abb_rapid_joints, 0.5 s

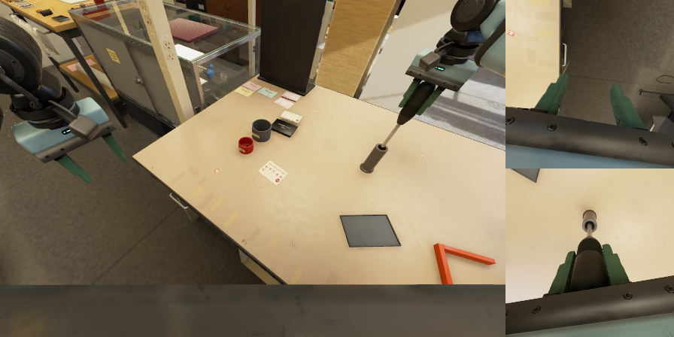R joints 122 43 -93 54 93 -96 58, 624 -428 272, 1 -1 -100, 73 68 0, 36. L joints 103 61 -64 119 -86 107 -76, 421 301 272, -1 1 -100, -73 68 1, 60. Torso joints 435. Base. Head 0 52. Camera 173 0 579, 62 0 -79, 0 -100 0
T_ROB_R: MoveAbsJ [121.5,42.6,-92.5,53.7,92.5,-95.6,58.2], vmax, fine, tool0;
T_ROB_R: g_MoveTo 35.9;
T_ROB_L: MoveAbsJ [102.8,61.2,-64.2,119.2,-86.3,107.1,-75.6], vmax, fine, tool0;
T_ROB_L: g_MoveTo 59.8;
Set_torso [435.5];
Set_base [0.0,0.0,0.0];
Set_head [-0.1,52.0];

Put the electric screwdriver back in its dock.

T_ROB_R: MoveAbsJ [118.1,43.1,-94.4,54.3,92.9,-90.5,58.2], vmax, fine, tool0;
T_ROB_R: g_MoveTo 25.9;
T_ROB_L: MoveAbsJ [102.8,61.2,-64.1,119.2,-86.3,107.1,-75.6], vmax, fine, tool0;
Set_base [-0.1,-0.1,0.0];
